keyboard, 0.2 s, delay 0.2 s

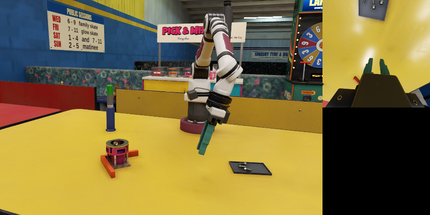R 127 264 686, -26 96 6, 1 6 -100, 21. Camera 340, 0 20 98, 100 -2 0

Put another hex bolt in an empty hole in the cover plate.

> d39 f6 w8 q2 l8
